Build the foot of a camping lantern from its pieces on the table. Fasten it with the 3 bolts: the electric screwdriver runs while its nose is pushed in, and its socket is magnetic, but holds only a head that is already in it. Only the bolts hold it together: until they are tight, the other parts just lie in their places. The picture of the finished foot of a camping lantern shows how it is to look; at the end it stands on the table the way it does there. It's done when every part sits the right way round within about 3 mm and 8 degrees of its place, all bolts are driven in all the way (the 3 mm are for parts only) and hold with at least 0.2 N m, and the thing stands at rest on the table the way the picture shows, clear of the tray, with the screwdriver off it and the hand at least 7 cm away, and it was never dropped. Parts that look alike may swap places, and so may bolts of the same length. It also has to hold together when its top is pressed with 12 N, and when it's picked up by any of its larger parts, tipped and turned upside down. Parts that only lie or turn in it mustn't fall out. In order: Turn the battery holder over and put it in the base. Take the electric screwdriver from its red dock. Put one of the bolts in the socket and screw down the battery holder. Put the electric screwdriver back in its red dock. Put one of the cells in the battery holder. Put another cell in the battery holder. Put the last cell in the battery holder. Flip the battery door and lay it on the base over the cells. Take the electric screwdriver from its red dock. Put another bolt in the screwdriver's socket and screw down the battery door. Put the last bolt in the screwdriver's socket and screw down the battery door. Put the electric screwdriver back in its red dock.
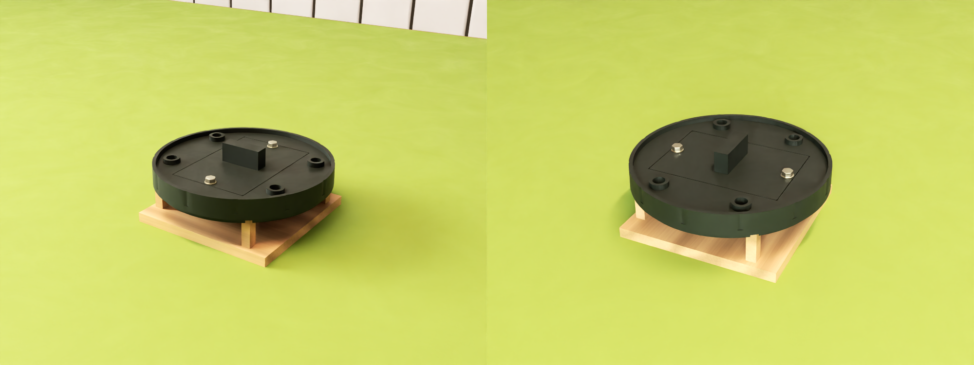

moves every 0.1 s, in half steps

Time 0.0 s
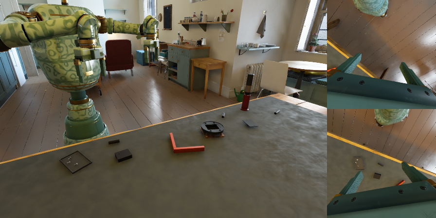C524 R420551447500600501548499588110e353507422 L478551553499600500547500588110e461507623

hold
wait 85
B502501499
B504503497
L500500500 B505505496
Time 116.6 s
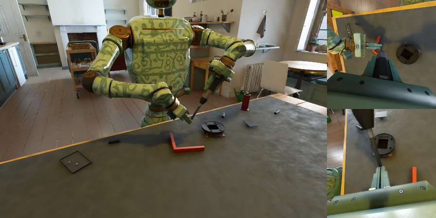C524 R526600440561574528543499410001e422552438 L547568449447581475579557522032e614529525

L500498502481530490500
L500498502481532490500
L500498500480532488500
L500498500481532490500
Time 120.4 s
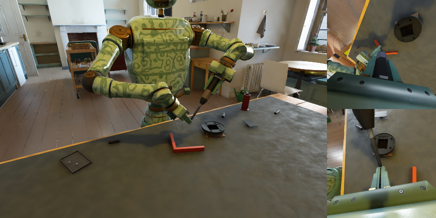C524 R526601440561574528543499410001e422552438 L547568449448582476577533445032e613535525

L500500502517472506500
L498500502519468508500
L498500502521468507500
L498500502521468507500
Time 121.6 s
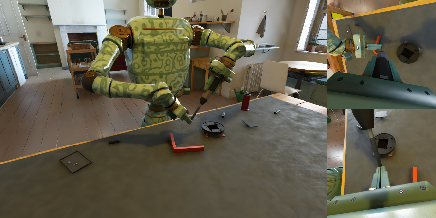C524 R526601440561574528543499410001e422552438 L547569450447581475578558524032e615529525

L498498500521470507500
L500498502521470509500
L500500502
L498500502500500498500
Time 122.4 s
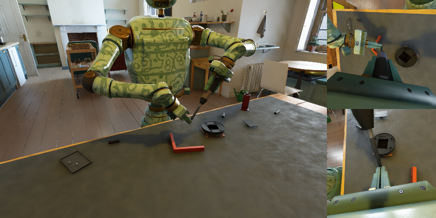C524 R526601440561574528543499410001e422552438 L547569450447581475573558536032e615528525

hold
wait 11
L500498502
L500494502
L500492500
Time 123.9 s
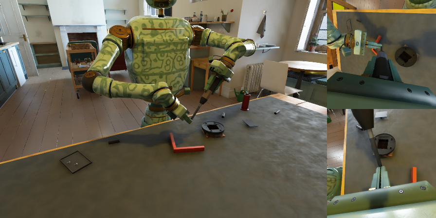C524 R526600440561574528543499410001e422552438 L547568450447581475573558536032e615528525

L498496498
L498500498504494501500
L500500500513480506500
L500500502519470510500
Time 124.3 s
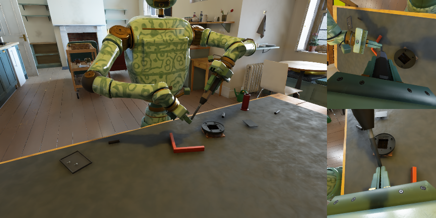C524 R526600440561574528543499410001e422552438 L547569449447581476567558546032e614528524

L498498502519468510500
L496498502519468508500
L496498500519468510500
L498498500519468510500
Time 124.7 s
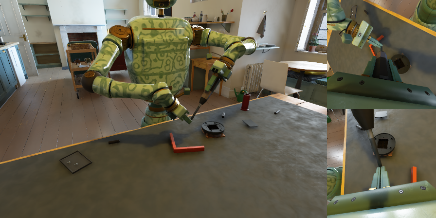C524 R526600440561574528543499410001e422552438 L547569450447581475549553569032e615526524

L500498500519468510500
hold
L500500502496508499500
L498500502483526492500
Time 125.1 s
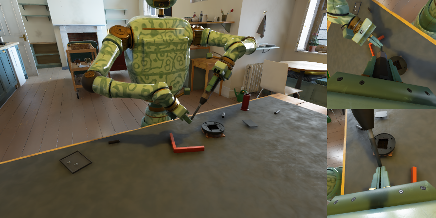C524 R526601440561574528543499410001e422552438 L547569450447581475545552573032e615525524

L498500502481532490500
L498500502481532490500
L498498502481532490500
L498498500481532490500
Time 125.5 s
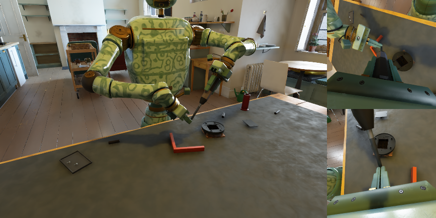C524 R526600440561574528543499410001e422552438 L547569450447581475564557551032e615527525

L498498500481532490500
L498498502481532490500
L500498502479532491500
L500498502481532490500
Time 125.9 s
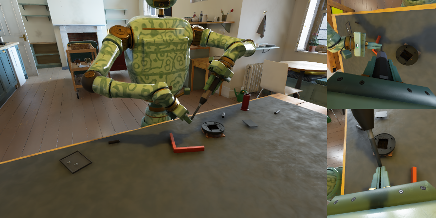C524 R526600440561574528543499410001e422552438 L547569450447581475578558525032e614529525

L500498500481532490500
L500498500481532490500
L500498500481532490500
L498498500481532490500
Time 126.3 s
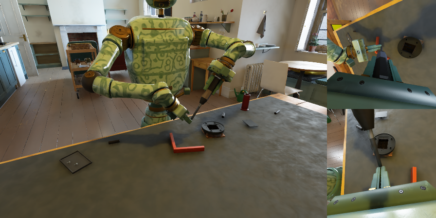C524 R526600440561574528543499410001e422552438 L547568449448582476585553497032e614530525

L498498502481532490500
L498498502487520494500
L498500502498502500500
L498500500506490503500
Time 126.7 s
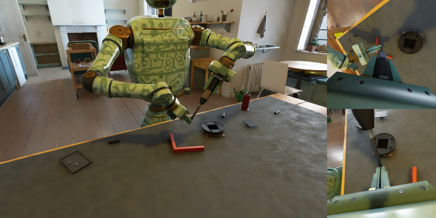C524 R526601440561574528543499410001e422552438 L547569449448582476585550486032e614532525

L498498500509484505500
L498498500508488503500
L498498502504494501500
hold
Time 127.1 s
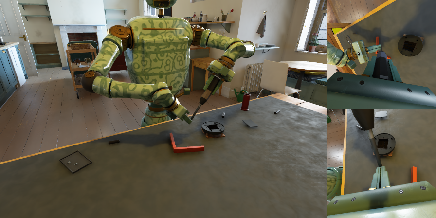C524 R526600440561574528543499410001e422552438 L547568449448582476585552494032e614531524

hold
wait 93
R500498502500500500515
R500498502500500500508
hold
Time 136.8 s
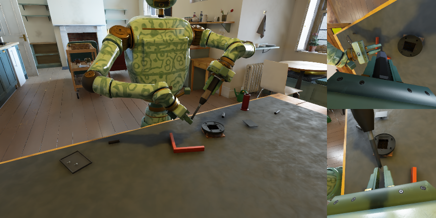C524 R526600440561574528543499410009e422552438 L547569449448582476585552495032e614531524

hold
L500496500
L502492502498500502500
L506486503
R496498499 L511482505500498500500
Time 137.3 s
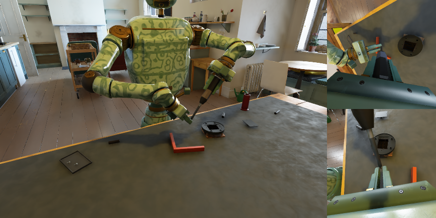C524 R526600440561574528543499410009e422552438 L547568449447582476585553494032e614531525

R496496497 L515480506503496496500
R498494496502500498500 L519484506511492489500
R506496499503500494497 L523490505518484482500
R527502507504500487500 L525500503525476473500
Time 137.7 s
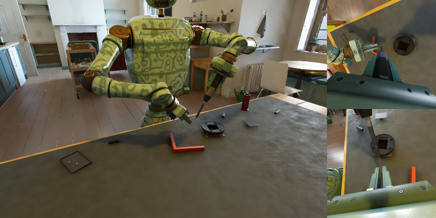C524 R526600439562573529543500410002e422552438 L551565451456587479589546504032e614525523

R552508514508500483500 L525508503530470466500
R575514519511500478500 L528512501530468462500
R583520522511500474500 L528512501528468462500
R575522523509502477500 L522512501522472467500
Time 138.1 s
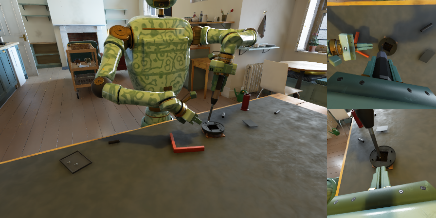C524 R540603442572560534543500410002e432560442 L558568451485599493593517533032e609513513

R561524519508502481500 L516512502515478474500
R540522513506500487500 L508514501510486483500
R523520509503500492500 L502516502505494491500
R511514505 L500512500
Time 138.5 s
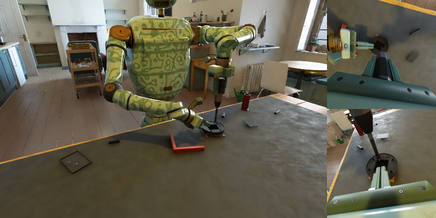C524 R550608446578551537543500410002e440567447 L560572451499600501590501544032e604509508

R502508502500502498500 L500506500
L500500500500500500500
hold
hold
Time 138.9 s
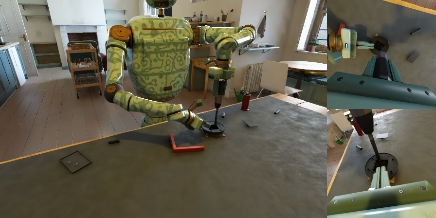C524 R550609446578550537542500409002e440568448 L560573451499600501590500544032e604510508

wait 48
R500500502
R504504501
R504508501
R502508502
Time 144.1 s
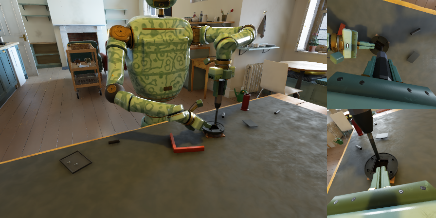C524 R551610446578550537542500409002e441569448 L560573451499600501590500544032e604510508

R500508502
R500508502
R500508500
R498510500
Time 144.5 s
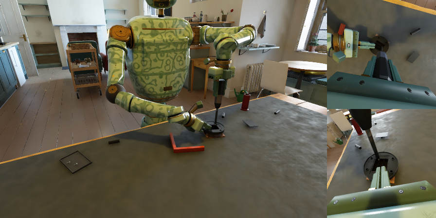C524 R551611446579550537542500409002e442569449 L560573451499600501590500544032e604510508

R498512500
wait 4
R498512502
hold
hold
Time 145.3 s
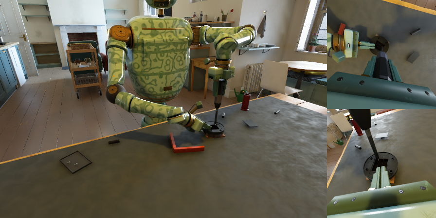C524 R551611446579549537542500409002e442570450 L560573451499600501590500544032e604510508

hold
hold
hold
R498510502
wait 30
R498512502
hold
hold
hold
hold
hold
hold
hold
hold
hold
hold
hold
hold
hold
hold
hold
hold
hold
hold
hold
hold
L502502502
L504508503
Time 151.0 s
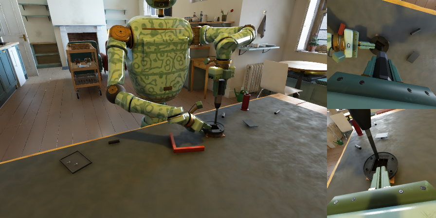C524 R551611446579549537542499409002e442570450 L560573451499600501590500544032e604510508

L504514503
L502516502
L502516502
L502512500
